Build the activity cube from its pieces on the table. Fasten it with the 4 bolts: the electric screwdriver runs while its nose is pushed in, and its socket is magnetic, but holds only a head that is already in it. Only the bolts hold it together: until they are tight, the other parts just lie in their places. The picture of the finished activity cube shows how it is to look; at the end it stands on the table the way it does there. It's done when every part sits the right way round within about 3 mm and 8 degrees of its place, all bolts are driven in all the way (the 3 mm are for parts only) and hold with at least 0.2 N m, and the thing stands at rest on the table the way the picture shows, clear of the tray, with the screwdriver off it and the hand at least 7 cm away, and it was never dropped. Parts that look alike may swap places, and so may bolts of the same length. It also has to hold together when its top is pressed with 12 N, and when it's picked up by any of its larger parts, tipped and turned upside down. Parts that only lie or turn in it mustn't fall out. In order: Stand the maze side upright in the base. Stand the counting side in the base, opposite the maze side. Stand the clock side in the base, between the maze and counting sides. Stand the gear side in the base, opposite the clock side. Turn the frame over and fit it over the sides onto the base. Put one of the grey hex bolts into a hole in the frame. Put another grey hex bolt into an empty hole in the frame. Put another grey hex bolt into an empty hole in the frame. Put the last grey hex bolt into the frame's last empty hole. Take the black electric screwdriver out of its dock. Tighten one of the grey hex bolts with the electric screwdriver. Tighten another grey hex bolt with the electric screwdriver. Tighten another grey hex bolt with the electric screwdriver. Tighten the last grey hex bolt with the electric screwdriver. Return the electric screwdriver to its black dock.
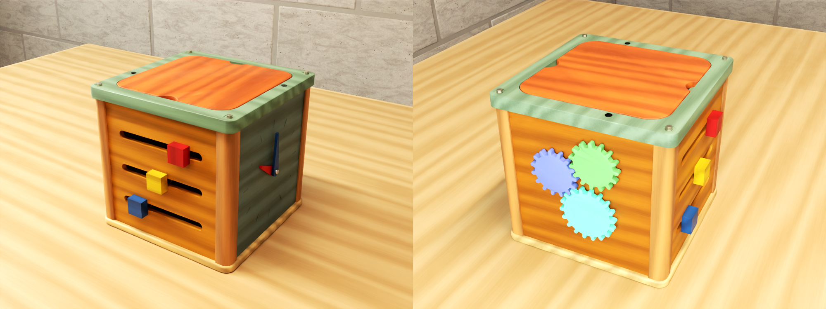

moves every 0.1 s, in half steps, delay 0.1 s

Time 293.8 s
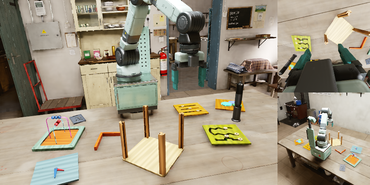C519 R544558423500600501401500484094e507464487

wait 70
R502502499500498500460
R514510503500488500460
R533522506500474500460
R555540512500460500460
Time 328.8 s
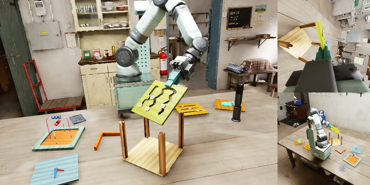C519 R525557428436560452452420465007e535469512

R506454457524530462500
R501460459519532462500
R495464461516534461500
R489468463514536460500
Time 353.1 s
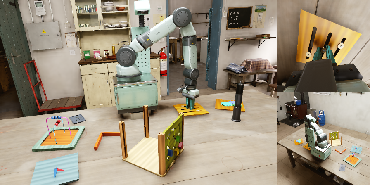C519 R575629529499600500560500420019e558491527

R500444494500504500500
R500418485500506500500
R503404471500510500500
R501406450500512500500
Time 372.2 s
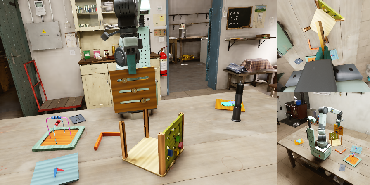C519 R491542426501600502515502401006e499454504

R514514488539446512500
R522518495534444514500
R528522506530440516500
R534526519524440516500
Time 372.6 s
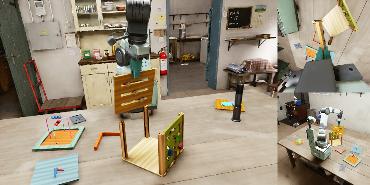C519 R494545424486595526550530419006e506464488

R537528526518442517500
R528526527511454511500
R517522521507468506500
R507514512503484501500
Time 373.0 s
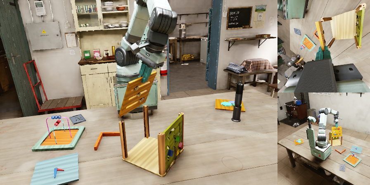C519 R500550429466590528572544446006e513466488

hold
hold
hold
hold
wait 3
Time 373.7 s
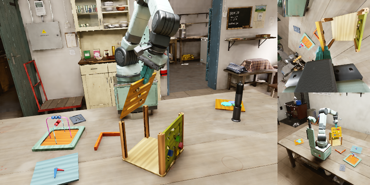C519 R501551430465590527574544450006e513466489

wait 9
R503500497
R504502494
R504506494
R501508497
R499508498
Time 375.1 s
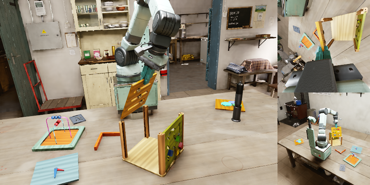C519 R501552429465590527574544449006e514467488

R500508500
R500506500
hold
R500502500
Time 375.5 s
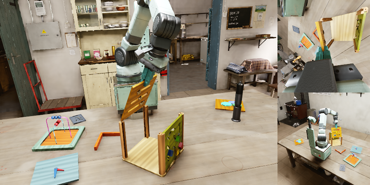C519 R501554429465590527574544450006e514467487

R502504499
R502504499
R500502500
R500502500
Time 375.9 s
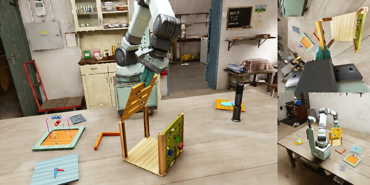C519 R502554429465590527574544449006e514468487

R500500500
hold
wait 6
R497500497
hold
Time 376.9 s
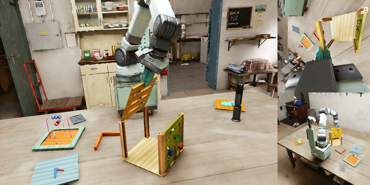C519 R502555429465590527574544449006e514468487

hold
R501502502499498503500
R503504503497498503500
R502502504496500502500
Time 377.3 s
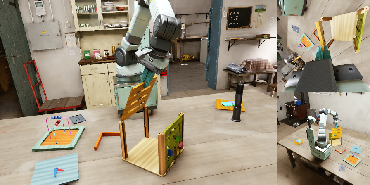C519 R501555429464589526574545450006e514468487

R498500505495500498500
R492496507493500492500
R489494509490498487500
R485492510490500485500
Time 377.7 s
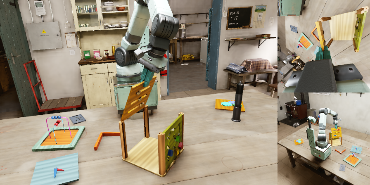C519 R501554430467592523575540448006e513466489

R485492510490500485500
R482494509490502485500
R485494510490500485500
R485496510490498485500
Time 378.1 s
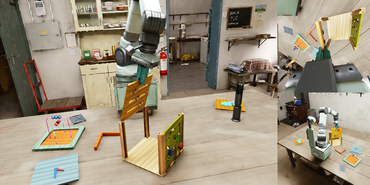C519 R497553432477596516579528445007e507460495

R487496512490500487500
R486496512490502485500
R484496513490500485500
R484498513490500485500
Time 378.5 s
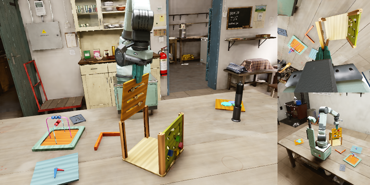C519 R494552435486599509581516444007e500455501

R486500512490500485500
R485502510490500487500
R487502510493500488500
R488504507494500490500
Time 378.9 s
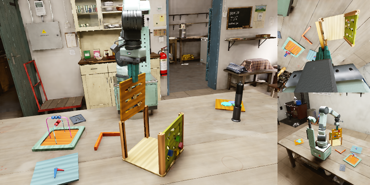C519 R490553438495600502582505443007e494452506

hold
hold
hold
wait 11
R500504500
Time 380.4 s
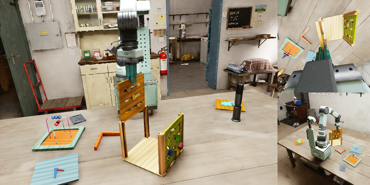C519 R489553438498600501582502443007e492452508

R498518501
R496534502
R496548502
R498558501
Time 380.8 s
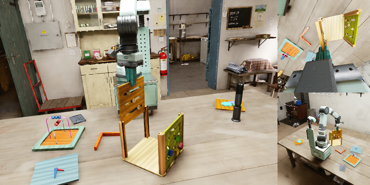C519 R489558438499600500582501443007e492452506

R500566500
R502570499
R502576499e521526450
R500578500
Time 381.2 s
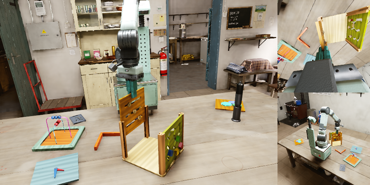C519 R489572439499600500582501443006e495455499

R498574501e498528447
R498572501
R501562502e481524454
R503548501
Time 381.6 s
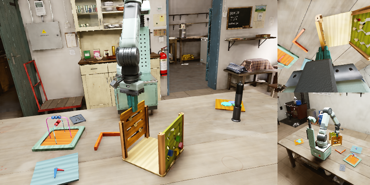C519 R488587439499600500582501443006e496461487

R502534499
R502518499e488508486
R502508499
hold
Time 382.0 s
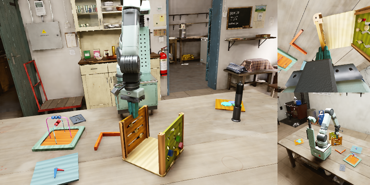C519 R488594439499600500582501443006e494465481

R502500499
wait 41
R502502499499500498518
hold
hold
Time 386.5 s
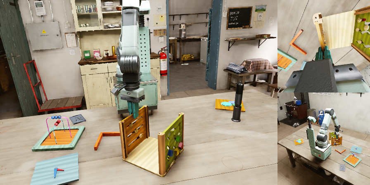C519 R489594439500600500582500443016e493465481

hold
R498494501
R497480499
R494464496500506500500
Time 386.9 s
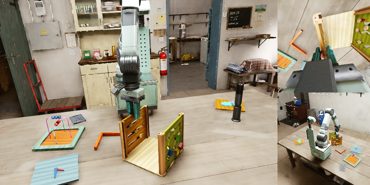C519 R489593439500600500582500443024e492465481

R492450490500516500500
R481444480500532500505
R458448461500556500500e505494511
R436462444502576499500
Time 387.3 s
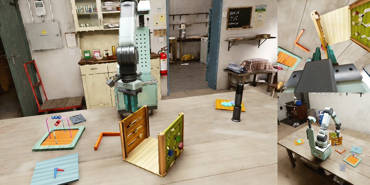C519 R485583436500600500572500430029e492461487

R422480435502580499497
R413494434500578500500
R411506439501574502500
R408516444500572500500
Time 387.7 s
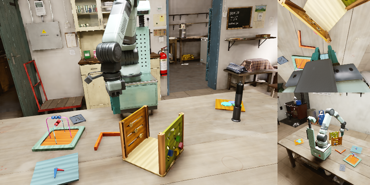C519 R469579422500600500522500403026e491465481

R408522453500568500500e480548441
R404526459500566500500
R405530467500562500500
R400536472498564501500
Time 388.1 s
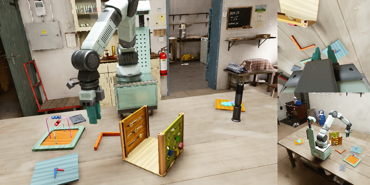C519 R449584413500600501473501404026e486475469

R406540476498560501500
R403548479500562500500e459566452
R406552482500560500500
R409560483501558502500
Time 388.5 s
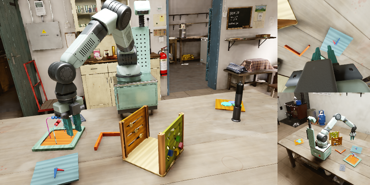C519 R430593408501600501434501425026e477487458

R416566489498554501500
R424578494498552501500
R436586498500546500500
R457582496500536500500
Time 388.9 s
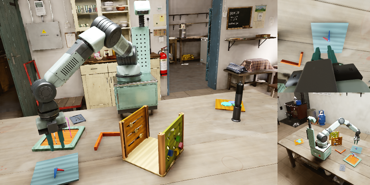C519 R413607406501600501410501455026e466503451

R476568499498524501500
R491546499498512501500
R497522499
hold
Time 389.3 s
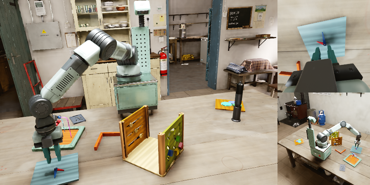C519 R408620406501600501405501470026e460514448

hold
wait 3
Re489490505
Re473482513
Re464478517
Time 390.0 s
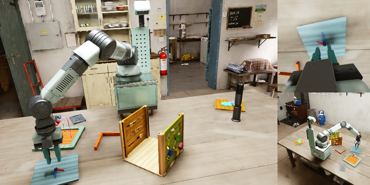C519 R408620406501600501405501469026e459514448

Re462480518
Re463482520
Re466486518
hold
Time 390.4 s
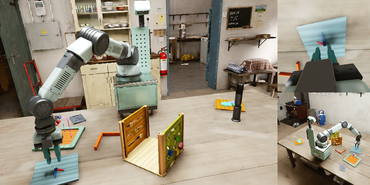C519 R408620406501600501405501469026e452510452

hold
hold
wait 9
R500512500
R497528499
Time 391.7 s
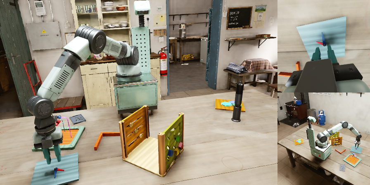C519 R408620406501600501405501469026e449509453

R497538499499500503500
R496536495
R498532496
R499524498
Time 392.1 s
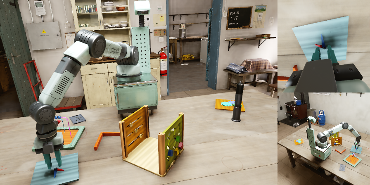C519 R408627405500600501405500469026e448514451

R500514500
hold
hold
R502500499500500500474
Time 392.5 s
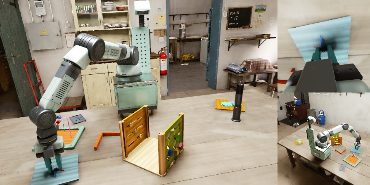C519 R407630405500600500405500469026e448517451

hold
hold
hold
hold
hold
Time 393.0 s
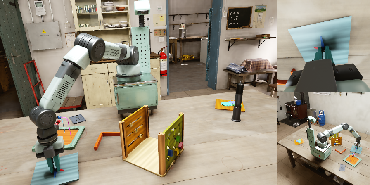C519 R408630405500600500405500469012e448517451

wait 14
R500488500
R500466500500498500500
R506438498500492500500
R512418497500486500500
R521404494500480500500
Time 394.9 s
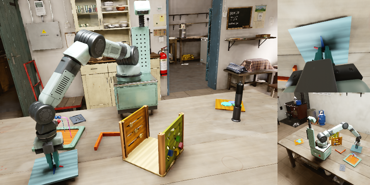C519 R408624405500600500406500467012e449511452

R532400494500476500500
R540404492502474499500
R546406490502470499500
R555410491500466500500
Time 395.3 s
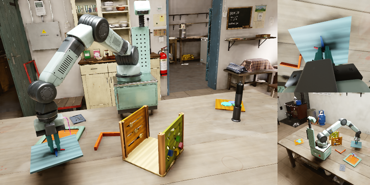C519 R414604404499600500412500452012e454496457

R565414491500462500500
R571422495502462499500
R578426496502460499500
R582434499500458500500
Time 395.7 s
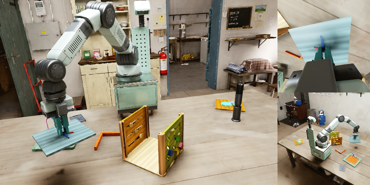C519 R427586402500600500428500431012e461484463

R587440501500454500500
R588444505500454500500
R592446508500452500500e542460535
R594452514500452500500
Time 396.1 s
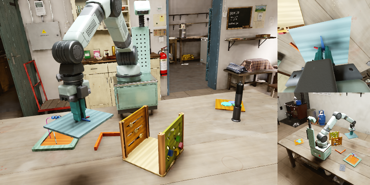C519 R445573402499600500454500411012e469474470

R599460516502450499500
R603466519502446499500
R599474525500446500500
R597480532500444500500
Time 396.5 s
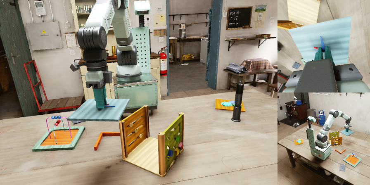C519 R465564406499600500489500401012e477467477

R600486533500442500500
R599494537500440500500
R597506543500440500500
R590520546500438500500
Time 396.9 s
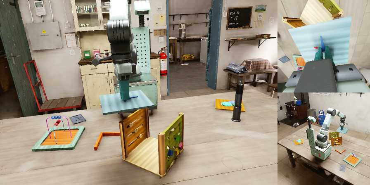C519 R485561413499600500531500405012e482462484

R587536549502434499500
R573552546502438499500
R557568539500448500500
R539568527500460500500
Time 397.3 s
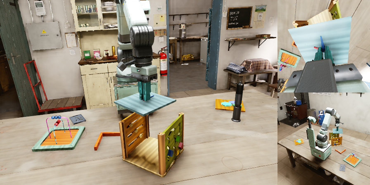C519 R503568422499600500569500428012e486461486

R519558514500476500500
R505536502
R500516500499498498500
hold
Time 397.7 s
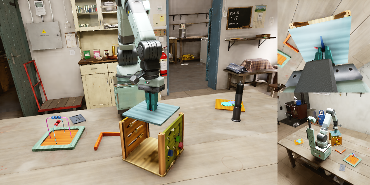C519 R508580426499600500582500443012e488464481

hold
hold
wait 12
R500504500
R500508500e510502498
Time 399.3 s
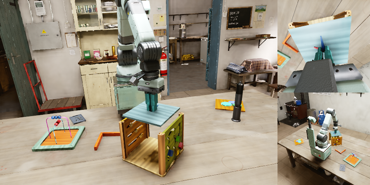C519 R508580426500600500582500443012e488464481

R500510500
R500510500
R498510501
R500510500
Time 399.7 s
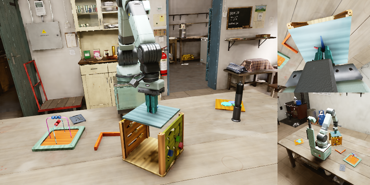C519 R508583426500600500582500443012e489465480

R500510500
R503510501
R501508502
R500506500
